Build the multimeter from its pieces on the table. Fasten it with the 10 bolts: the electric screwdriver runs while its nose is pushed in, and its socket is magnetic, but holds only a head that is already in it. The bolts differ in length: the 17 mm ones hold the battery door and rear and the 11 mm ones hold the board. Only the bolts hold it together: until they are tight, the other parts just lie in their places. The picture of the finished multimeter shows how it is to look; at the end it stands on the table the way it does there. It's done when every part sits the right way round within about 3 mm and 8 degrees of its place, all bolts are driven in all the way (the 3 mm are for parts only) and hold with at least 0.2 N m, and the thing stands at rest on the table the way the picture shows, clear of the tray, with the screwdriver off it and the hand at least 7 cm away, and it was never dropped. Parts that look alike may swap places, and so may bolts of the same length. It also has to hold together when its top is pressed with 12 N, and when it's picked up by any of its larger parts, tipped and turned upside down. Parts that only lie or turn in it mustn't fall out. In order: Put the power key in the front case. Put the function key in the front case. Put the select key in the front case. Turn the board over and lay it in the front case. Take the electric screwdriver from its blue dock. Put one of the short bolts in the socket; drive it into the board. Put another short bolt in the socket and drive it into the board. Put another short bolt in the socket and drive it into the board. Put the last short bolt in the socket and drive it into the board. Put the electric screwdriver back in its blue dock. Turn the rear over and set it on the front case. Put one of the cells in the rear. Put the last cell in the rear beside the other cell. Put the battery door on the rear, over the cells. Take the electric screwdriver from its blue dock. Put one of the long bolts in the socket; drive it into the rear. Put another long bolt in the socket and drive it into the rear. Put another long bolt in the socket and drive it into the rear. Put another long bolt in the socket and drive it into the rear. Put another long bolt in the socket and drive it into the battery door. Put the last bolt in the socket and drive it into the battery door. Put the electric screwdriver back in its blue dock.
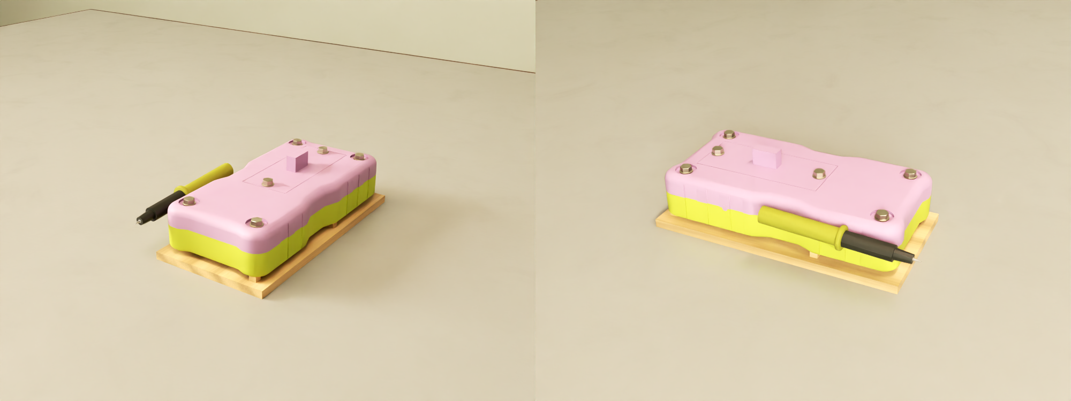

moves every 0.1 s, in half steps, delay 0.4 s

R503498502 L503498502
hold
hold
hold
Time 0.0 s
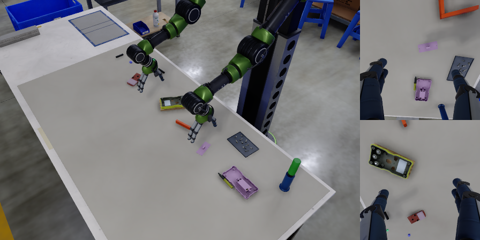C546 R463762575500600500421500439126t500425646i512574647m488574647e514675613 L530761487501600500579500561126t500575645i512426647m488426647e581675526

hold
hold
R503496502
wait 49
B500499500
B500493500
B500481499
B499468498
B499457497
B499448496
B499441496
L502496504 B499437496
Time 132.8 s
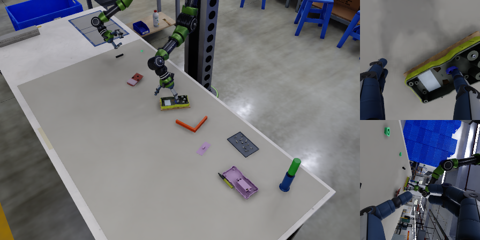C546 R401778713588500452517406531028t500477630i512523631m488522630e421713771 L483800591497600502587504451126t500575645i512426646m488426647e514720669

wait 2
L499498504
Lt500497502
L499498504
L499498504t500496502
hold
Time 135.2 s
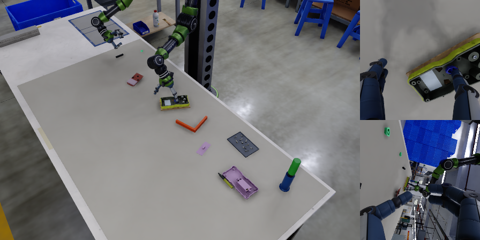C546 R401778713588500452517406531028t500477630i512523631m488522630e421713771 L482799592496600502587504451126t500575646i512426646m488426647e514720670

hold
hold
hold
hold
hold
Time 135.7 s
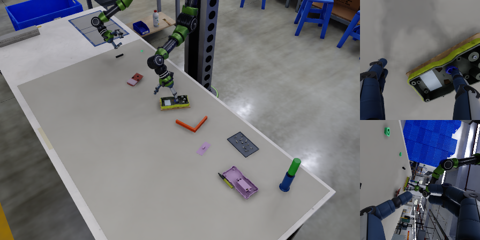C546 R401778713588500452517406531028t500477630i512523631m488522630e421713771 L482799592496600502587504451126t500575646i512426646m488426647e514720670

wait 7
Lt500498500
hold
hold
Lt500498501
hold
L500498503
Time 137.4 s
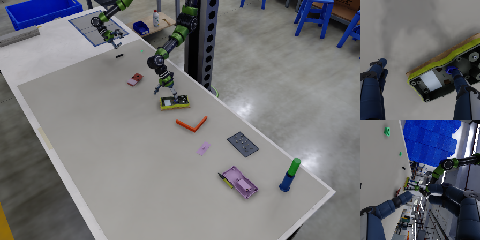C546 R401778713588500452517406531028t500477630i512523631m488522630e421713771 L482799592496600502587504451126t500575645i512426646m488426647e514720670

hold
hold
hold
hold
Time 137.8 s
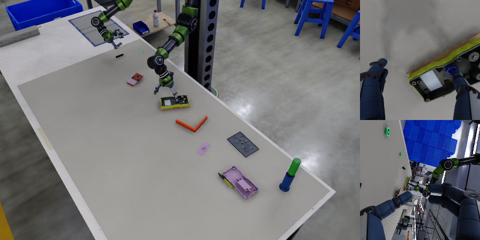C546 R401778713588500452517406531028t500477630i512523631m488522630e421713771 L482799592496600502587504451126t500575645i512426646m488426647e514720670

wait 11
Lt500498501
hold
hold
Lt500498501
hold
hold
hold
L500498503
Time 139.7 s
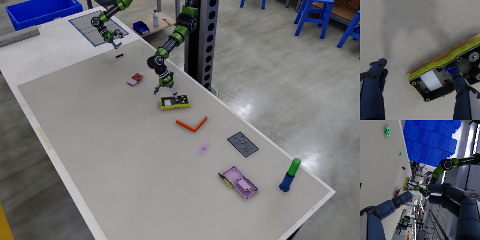C546 R401778713588500452517406531028t500477630i512523631m488522630e421713771 L482799592496600502587504451126t500575645i512426646m488426647e514720670

L499498504
L501496506
L500494503t500498501
L502492501
L501488496
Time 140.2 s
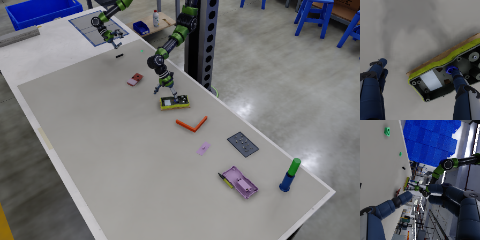C546 R401778713588500452517406531028t500477630i512523631m488522630e421713771 L482799593496600502587505451126t500575646i512426646m488426647e514720670

L502486491
L503486490t500501499
L503490492t500502499
L502494494
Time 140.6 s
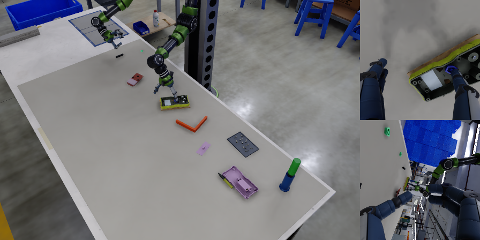C546 R401778713588500452517406531028t500477630i512523631m488522630e421713771 L482798593496600502587505451126t500573646i512426646m488426647e514720670

hold
hold
hold
hold
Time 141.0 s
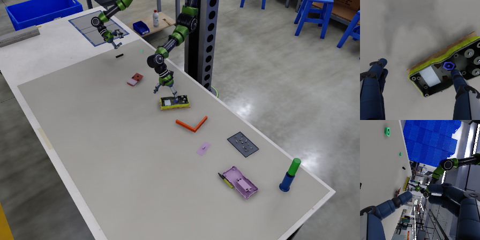C546 R401778713588500452517406531028t500477630i512523631m488522630e421713771 L482796591496600502587505451126t500575646i512426646m488426647e514720669

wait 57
L498498509
L496498518
L490500525
L489504527
L490506520
L496506512
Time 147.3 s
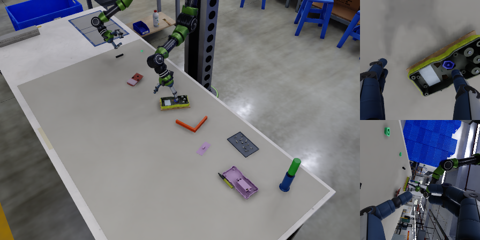C546 R401778713588500452517406531028t500477630i512523631m488522630e421713771 L481796591496600502587505451126t500575645i512426646m488426647e514720670

hold
hold
hold
hold
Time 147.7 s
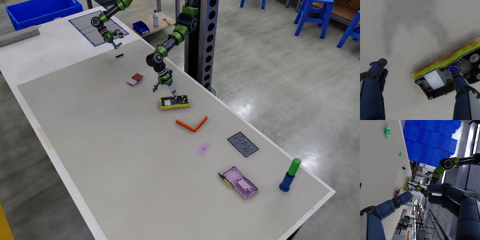C546 R401778713588500452517406531028t500477630i512523631m488522630e421713771 L480797595496600502587505451126t500575645i512426646m488426647e514721672

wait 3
L500500500
L497502500
hold
L500502500
L502502501
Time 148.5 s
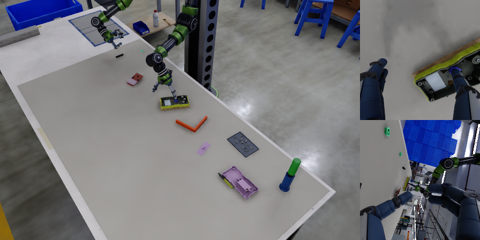C546 R401778713588500452517406531028t500477630i512523631m488522630e421713771 L480797595496600502587505451126t500575645i512426646m488426647e514721672

hold
L502502501
L502502501
L503504500
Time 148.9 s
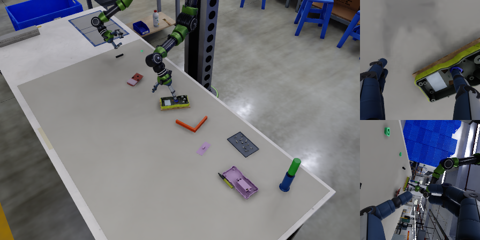C546 R401778713588500452517406531028t500477630i512523631m488522630e421713771 L479798595496600502587505451126t500575645i512426646m488426647e514720671

hold
L502504501
L502498501
hold
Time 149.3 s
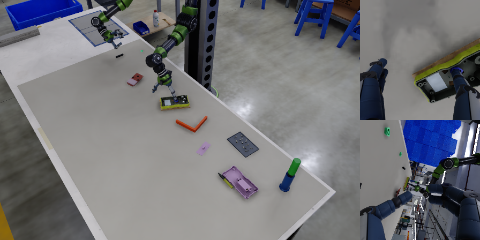C546 R401778713588500452517406531028t500477630i512523631m488522630e421713771 L479798595496600502587505451126t500575645i512426646m488426647e514720671

hold
hold
hold
hold
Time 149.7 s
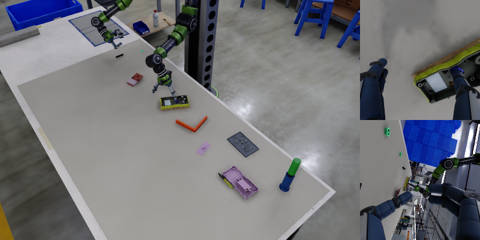C546 R401778713588500452517406531028t500477630i512523631m488522630e421713771 L479799595496600502587504451126t500575645i512426646m488426647e513720671

hold
Lt500499500
L499500502
L497500500
L494500498
L495498496t500499501
L495498496
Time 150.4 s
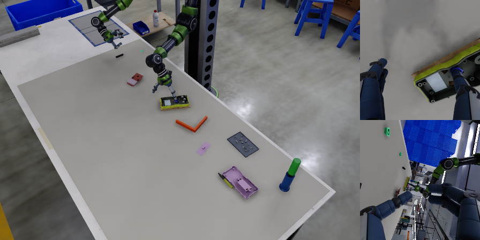C546 R401778713588500452517406531028t500477630i512523631m488522630e421713771 L479799595496600502587505451126t500575645i512426646m488426647e514720671

L495500496
L495500496
L497500495
L497500495
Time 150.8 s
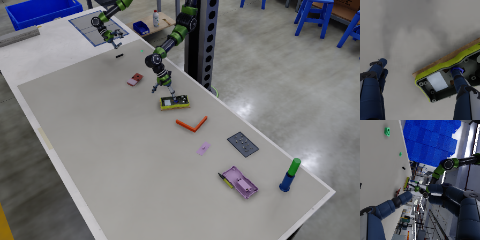C546 R401778713588500452517406531028t500477630i512523631m488522630e421713771 L478798594496600502587505451126t500575645i512426646m488426647e513720670

L498500493
L498500493
L498500493
L498500493
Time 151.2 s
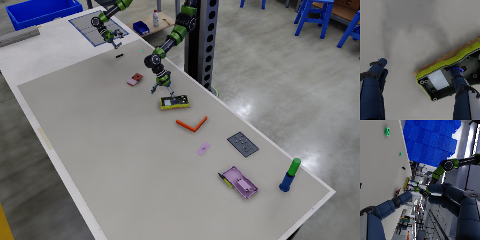C546 R401778713588500452517406531028t500477630i512523631m488522630e421713771 L477799593496600502587504451126t500575645i512426646m488426647e512719669

L499500494
L499500494
L501500496
Lt500498500
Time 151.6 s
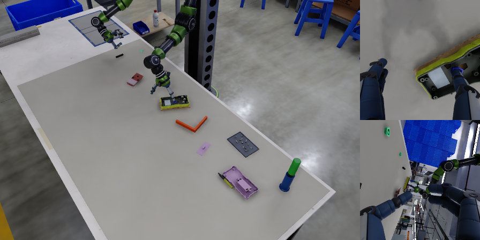C546 R401778713588500452517406531028t500477630i512523631m488522630e421713771 L477799592496600502587504451126t500575645i512426646m488426647e511718668

hold
hold
Lt500499501
hold
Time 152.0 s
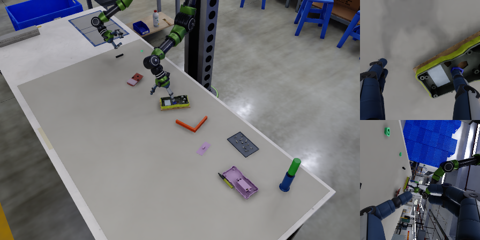C546 R401778713588500452517406531028t500477630i512523631m488522630e421713771 L476799591496600502587504451126t500575646i512426646m488426647e510718667

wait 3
L500500500
hold
Lt500499500
Lt500499500
Lt500500501
Lt500500501
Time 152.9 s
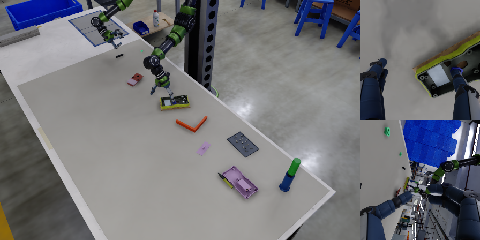C546 R401778713588500452517406531028t500477630i512523631m488522630e421713771 L476799591496600502587504451126t500575646i512426646m488426647e510718667

hold
Lt500499500
hold
hold
Lt500499499
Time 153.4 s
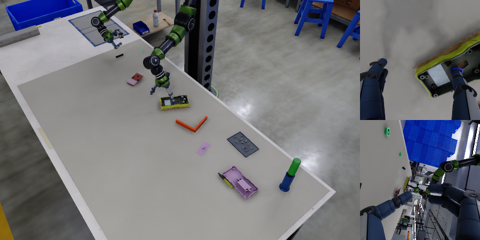C546 R401778713588500452517406531028t500477630i512523631m488522630e421713771 L476799591496600502587504451126t500575646i512426646m488426647e510718667

hold
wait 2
Lt500499501
hold
hold
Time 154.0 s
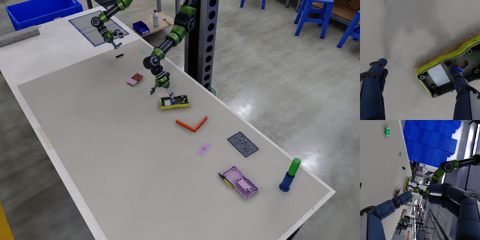C546 R401778713588500452517406531028t500477630i512523631m488522630e421713771 L476799591496600502587505451126t500575645i512426646m488426647e510718667

hold
hold
hold
Lt500499501
hold
hold
hold
hold
hold
hold
hold
Lt500499500
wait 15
L502494501
L502488501t500497500i500503500m500503499
L503474502t500489500i500511500m500511499
L506462499t500488500i500512500m500511499
L512456494500496500500t500489500i500511500m500511500
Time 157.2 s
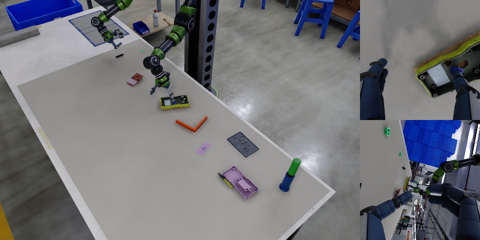C546 R401778713588500452517406531028t500477630i512523631m488522630e421713771 L476799591496600502587504451126t500575645i512426646m488426647e510718667

L520460488500492497500t500489500i500511500m500512500
L532474479499486494500t500489500i500511500m500512500
L538486471498482493500t500489500i500511500m500511500
L544498466498480493500t500489499i500511498m500512498
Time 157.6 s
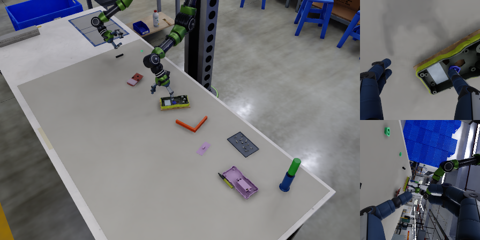C546 R401778713588500452517406531028t500477630i512523631m488522630e421713771 L477794591496600502587505451109t500564646i512438647m488437647e511719668

L549504467498478493500t500489494i500512493m500512493
L549504467496480492500t500489489i500513488m500513488
L547502469496480492500t500487485i500513486m500512486
L538502477498484493500t500488489i500511490m500511490
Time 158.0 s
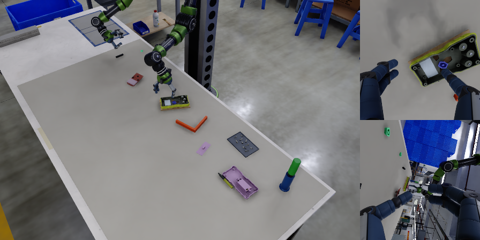C546 R401778713588500452517406531028t500477630i512523631m488522630e421713771 L482790587498600501591502459083t500550646i512451647m488451647e512717665

L529502482498486496500t500489494i500510495m500510495
L517504491t500499499i500501499m500501499
L510506497t500492496i500506498m500506498
L503514502t500485492i500511496m500511496
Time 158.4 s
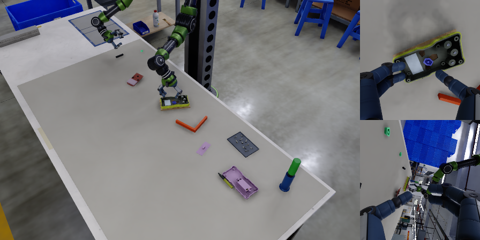C546 R401778713588500452517406531028t500477630i512523631m488522630e421713771 L490791581503600500596497471049t500534633i512468633m488468633e512715660

L502526504t500481489i500515494m500514494
L502528504t500487494i500511496m500511496
L502526501t500509507i500494504m500494504
L502516501
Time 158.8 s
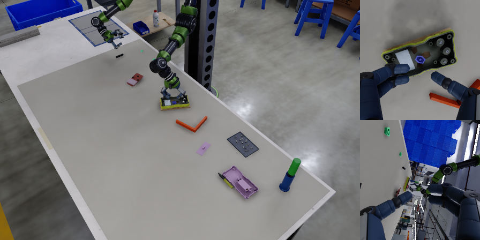C546 R401778713588500452517406531028t500477630i512523631m488522630e421713771 L493792579504600499597496475033t500525628i512475630m488475630e512714658

hold
hold
Li500499500
hold
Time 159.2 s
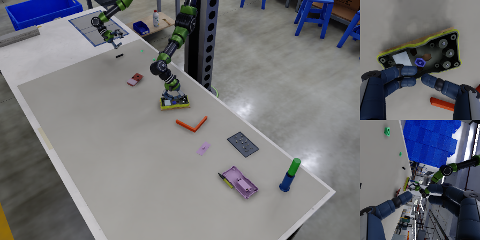C546 R401778713588500452517406531028t500477630i512523631m488522630e421713771 L493797579504600499597496475017t500516626i512483628m488483628e511713656

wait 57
L500500503m500501500
L502506504498500499500
L502512507498502499500
L503520510
L503522510
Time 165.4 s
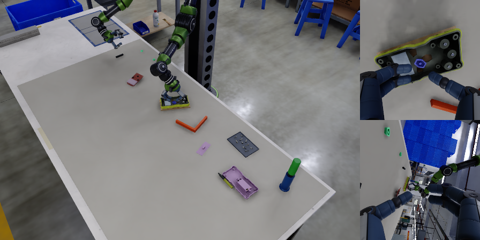C546 R401778713588500452517406531028t500477630i512523631m488522630e421713771 L493798579504600499597496475030t500524630i512477631m488477631e511713656

L502518507500502500500
L502510501
L502504501
hold
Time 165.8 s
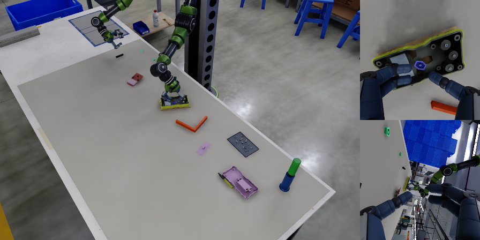C546 R401778713588500452517406531028t500477630i512523631m488522630e421713771 L493800580505600499596495474030t500524630i512477631m488478631e511713656

hold
hold
hold
hold
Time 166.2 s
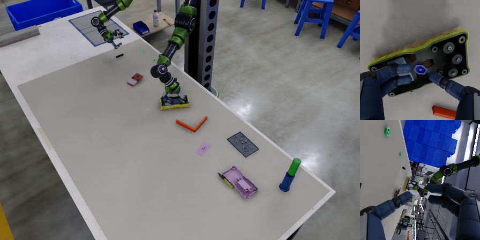C546 R401778713588500452517406531028t500477630i512523631m488522630e421713771 L493802580505600499596495473030t500524630i512477631m488478631e510713656

hold
L502500501
L502502501
L502502501
L502502501
L502502501
L502504501
hold
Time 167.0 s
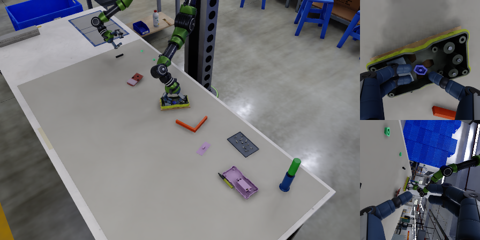C546 R401778713588500452517406531028t500477630i512523631m488522630e421713771 L493803580505600499596495473030t500524630i512477631m488478631e510713656

L502502501
L500502503
L500502503
L500502503
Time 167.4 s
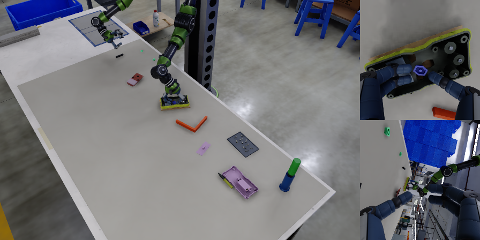C546 R401778713588500452517406531028t500477630i512523631m488522630e421713771 L493804580505600499596495473030t500524630i512477631m488478631e510712655

L502502501m500499500
hold
L502498501
hold
